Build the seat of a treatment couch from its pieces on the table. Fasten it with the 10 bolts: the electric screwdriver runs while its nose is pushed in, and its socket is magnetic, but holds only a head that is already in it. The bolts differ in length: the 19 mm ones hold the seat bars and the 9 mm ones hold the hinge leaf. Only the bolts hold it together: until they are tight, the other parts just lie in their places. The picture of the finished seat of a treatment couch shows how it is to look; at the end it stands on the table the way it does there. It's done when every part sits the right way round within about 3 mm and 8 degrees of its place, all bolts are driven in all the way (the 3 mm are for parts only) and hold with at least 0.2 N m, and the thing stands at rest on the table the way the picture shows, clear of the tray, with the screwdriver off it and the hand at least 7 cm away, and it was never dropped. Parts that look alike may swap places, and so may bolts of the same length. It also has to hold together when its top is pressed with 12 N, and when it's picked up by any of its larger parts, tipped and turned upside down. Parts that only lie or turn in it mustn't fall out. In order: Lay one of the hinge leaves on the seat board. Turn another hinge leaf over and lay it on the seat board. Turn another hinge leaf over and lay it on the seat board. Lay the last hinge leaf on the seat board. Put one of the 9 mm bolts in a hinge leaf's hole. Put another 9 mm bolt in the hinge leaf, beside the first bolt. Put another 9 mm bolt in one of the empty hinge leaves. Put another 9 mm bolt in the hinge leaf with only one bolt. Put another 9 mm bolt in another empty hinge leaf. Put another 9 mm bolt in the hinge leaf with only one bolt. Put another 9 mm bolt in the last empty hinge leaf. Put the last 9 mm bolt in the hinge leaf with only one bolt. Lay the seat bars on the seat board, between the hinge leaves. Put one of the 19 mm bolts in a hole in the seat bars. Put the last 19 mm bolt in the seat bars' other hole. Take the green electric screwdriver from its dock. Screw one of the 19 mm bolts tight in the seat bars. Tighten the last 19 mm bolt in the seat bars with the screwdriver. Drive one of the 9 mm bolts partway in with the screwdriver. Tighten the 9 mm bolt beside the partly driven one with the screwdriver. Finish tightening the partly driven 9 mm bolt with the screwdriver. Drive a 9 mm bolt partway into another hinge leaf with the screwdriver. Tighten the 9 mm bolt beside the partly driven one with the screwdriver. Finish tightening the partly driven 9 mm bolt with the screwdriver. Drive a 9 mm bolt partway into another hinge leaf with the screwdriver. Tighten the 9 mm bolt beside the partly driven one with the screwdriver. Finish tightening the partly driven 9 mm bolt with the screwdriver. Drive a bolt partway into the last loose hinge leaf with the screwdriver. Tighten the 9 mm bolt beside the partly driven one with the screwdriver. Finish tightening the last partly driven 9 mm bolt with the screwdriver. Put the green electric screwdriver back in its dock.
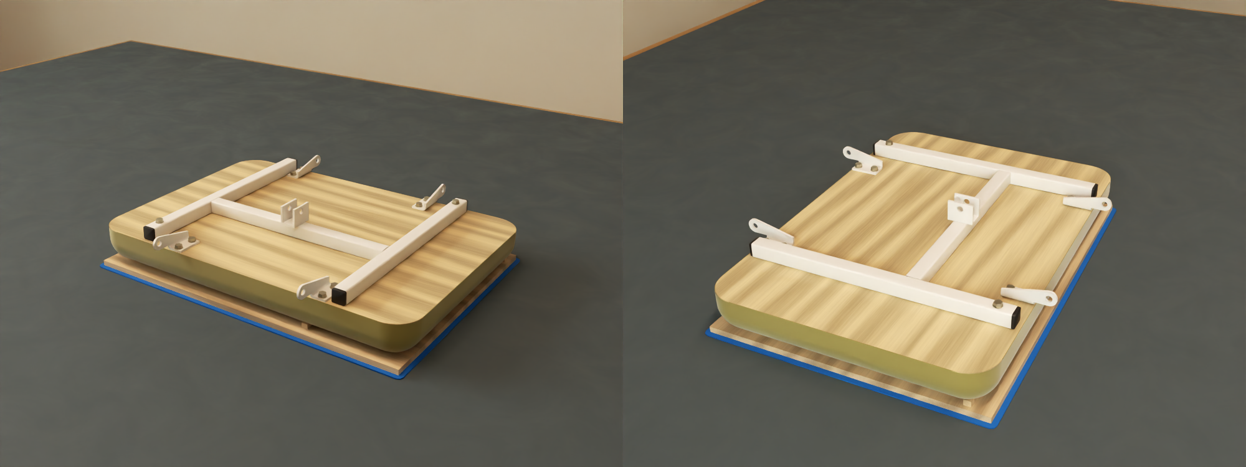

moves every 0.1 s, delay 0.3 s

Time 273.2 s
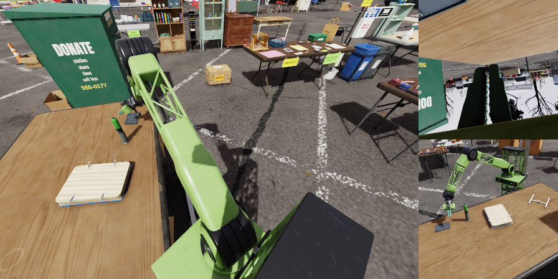C545 R337665481421561507498509400006e433545409

R507469461503494487500
R508472458503493486500
R509478456503493485500
R510484454503492485500
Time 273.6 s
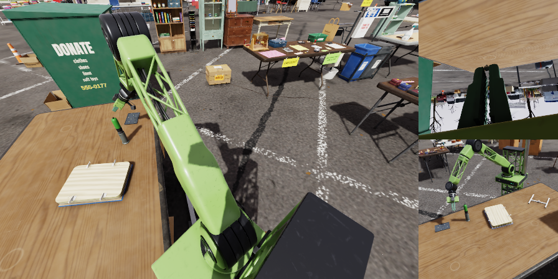C545 R340650466432573504508513401006e435527395

R510491452504492484500
R511497451504492483500
R511505451504492483500
R512512454503492484500
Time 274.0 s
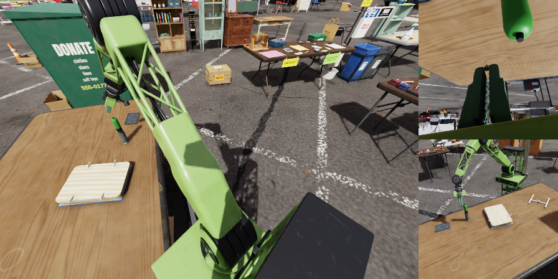C545 R344642447448586502522515404006e435514380

R511521457503493485500
R510528458503493485500
R509533460503493486500
R509535462503494487500
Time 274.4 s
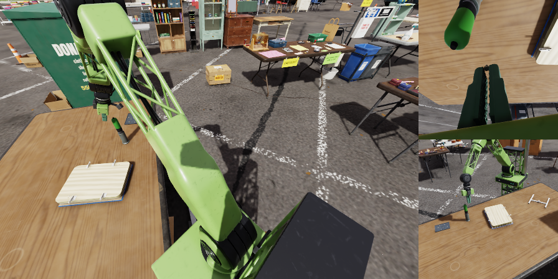C545 R349647427469595502536514408006e431509368

R510535462503494487500
R509534462503494487500
R509534463503494487500
R509534464503494487500
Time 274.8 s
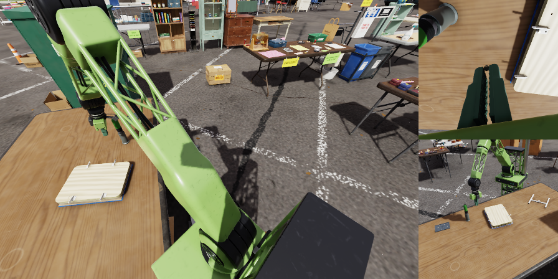C545 R353659412485599504545511412006e424510363

R509533464503494487500
R509530466503494488500
R507525472503495491500
R504517480502497493500
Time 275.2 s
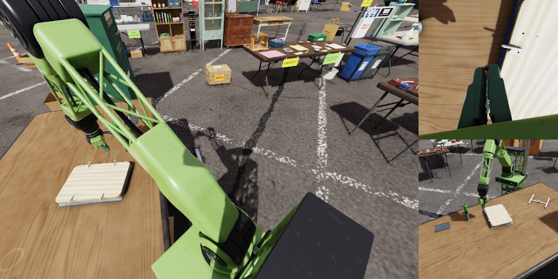C545 R357674397503600509555506417006e412515356

R503509488
R501505494500499498500
hold
hold
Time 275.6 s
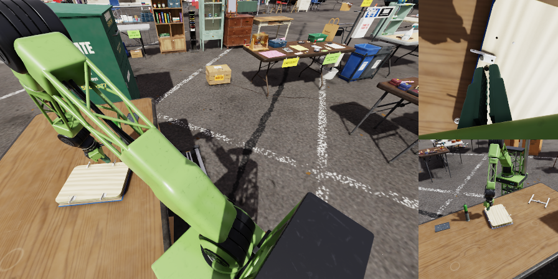C545 R360683386515598513560501420006e402521351

hold
hold
R500500500
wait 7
R500501500
R500502500
R500505500
R500509499
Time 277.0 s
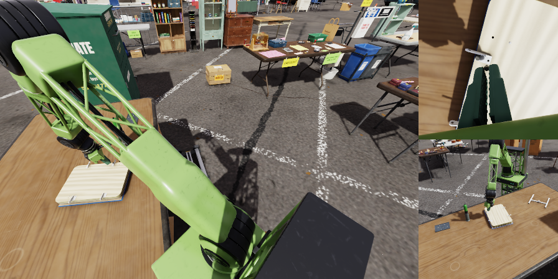C545 R360684385515598513561501421006e401522350

R500511499
R500510500
R500508500
R500507500
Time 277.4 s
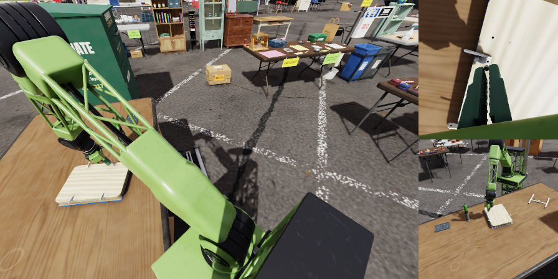C545 R360686385516598513561501421006e399524351

R500505500
R500504500
hold
R500502500
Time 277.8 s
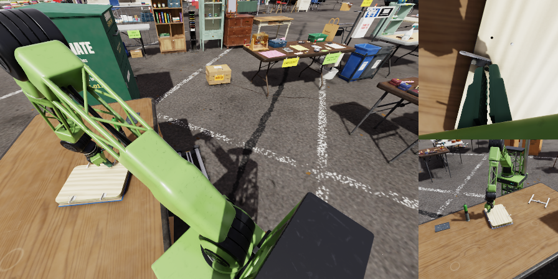C545 R360690385516598513561501421006e398526351

hold
hold
hold
hold
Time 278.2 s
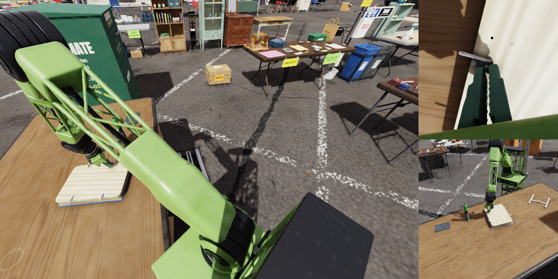C545 R360690385516598513561501421006e398526352

hold
hold
hold
hold
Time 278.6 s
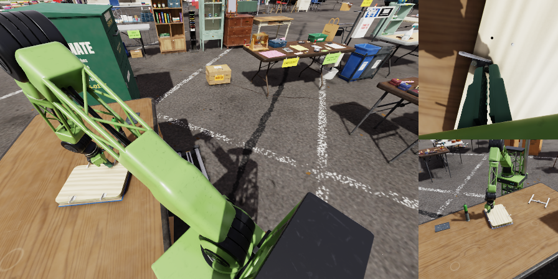C545 R360690385516598513561501421006e398526352

R500501500
R500499500
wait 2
R499501501
hold
R500502500
hold
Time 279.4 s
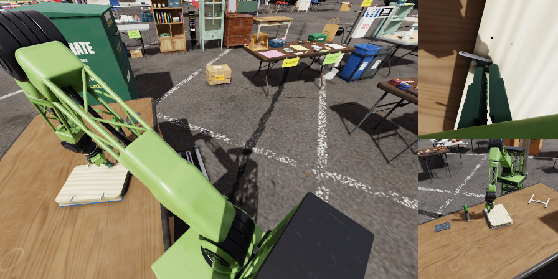C545 R360690385515598513561501421006e398526352

R500502500
hold
hold
hold
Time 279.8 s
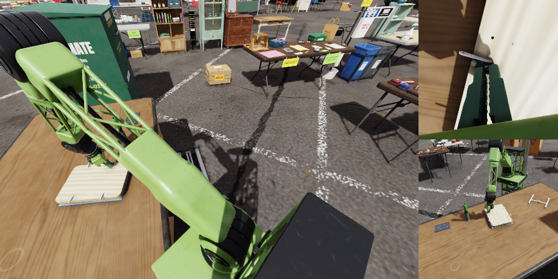C545 R360691385515598513561501421006e397527352

hold
hold
hold
R500501500
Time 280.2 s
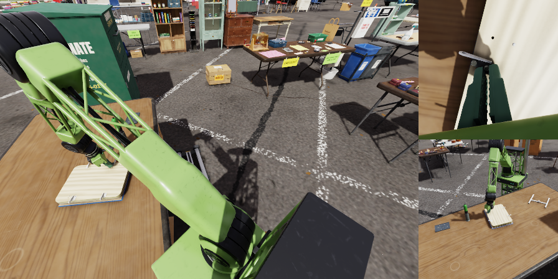C545 R360691385515598513561501421006e397527352

R500502500
R500503500
hold
hold
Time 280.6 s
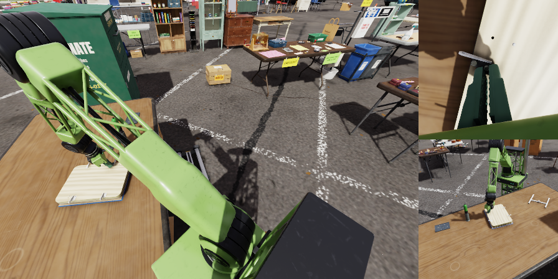C545 R360691385515598513561501421006e397527352

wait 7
R500500500
R500499500
R501499501
hold
R501501500
R500502500
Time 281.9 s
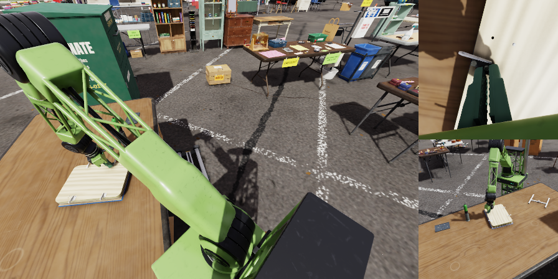C545 R360691385515598513561501421006e397527352

R500502500
R500502500
hold
hold
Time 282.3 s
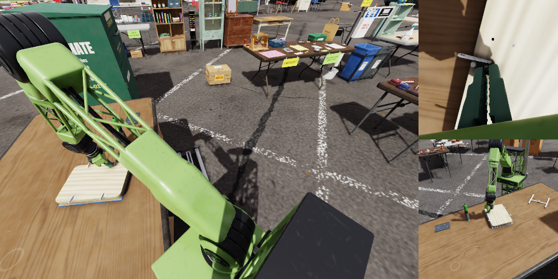C545 R360691385516598513561501421006e397527352

hold
hold
hold
hold
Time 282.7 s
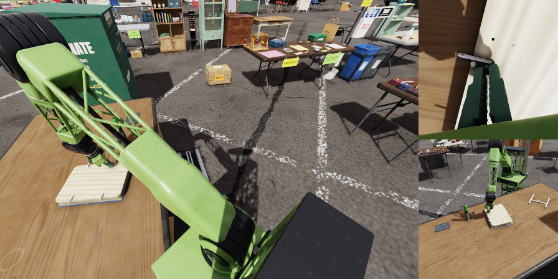C545 R360691385516598513561501421006e397527352

hold
hold
R500500500
R500499500
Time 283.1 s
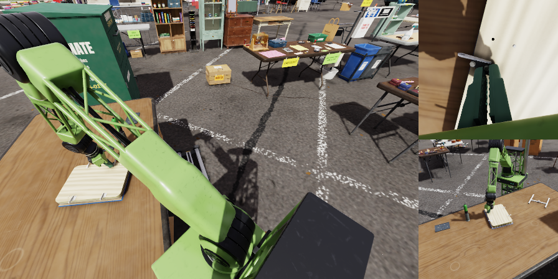C545 R360691385516598513561501421006e397527352

hold
R499500500
R499501500
R499502500
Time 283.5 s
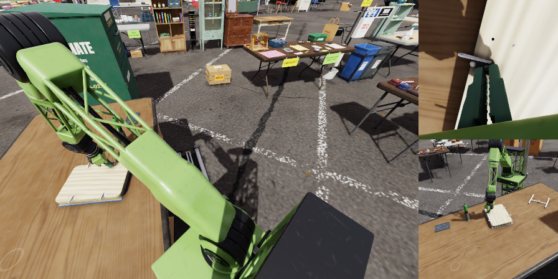C545 R360691385515598513561501421006e397527352

hold
R500502500
hold
hold
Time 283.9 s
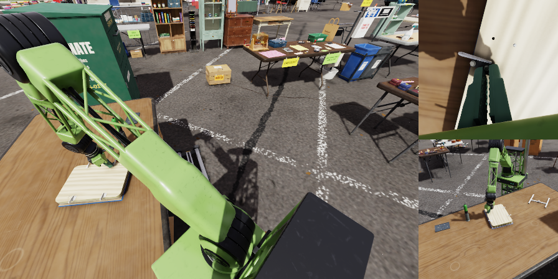C545 R360691385516598513561501421006e397527352

hold
hold
hold
hold
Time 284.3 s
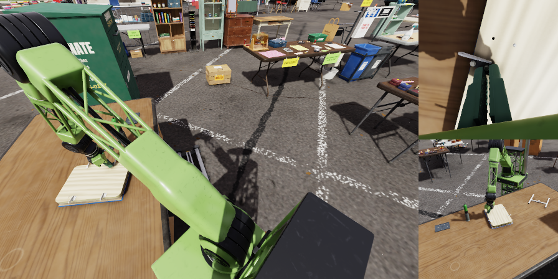C545 R360691385516598513561501421006e397527352

hold
hold
R500500500
R500499500
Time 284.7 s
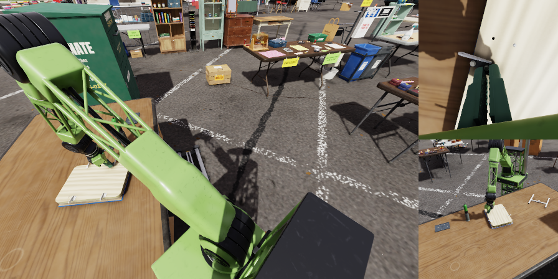C545 R360691385516598513561501421006e397527352

hold
hold
R500501500
R500502499
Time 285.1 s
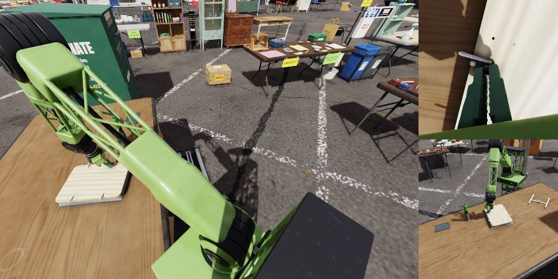C545 R360691385515598513561501421006e397527352

R499502499
R499502500
hold
hold
hold
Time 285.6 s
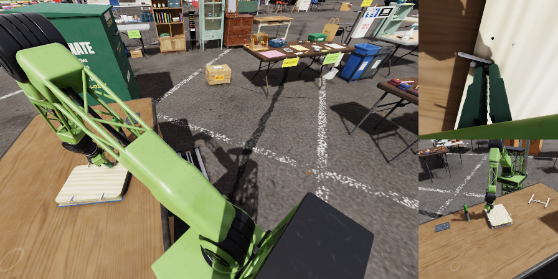C545 R360691385516598513561501421006e397527352

hold
hold
R499502500
hold
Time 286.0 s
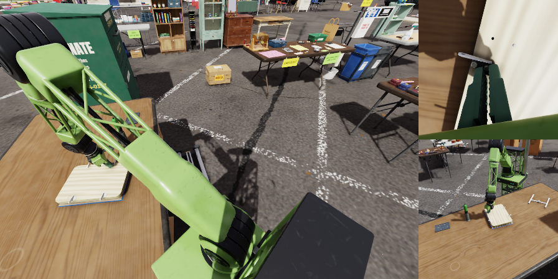C545 R360691385516598513561501421006e397527352

R499501500
R500499500
hold
R499499500
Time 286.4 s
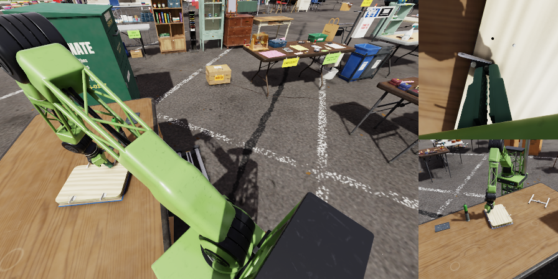C545 R360691385516598513561501421006e397527352

hold
R499501500
R499502501
R500503500
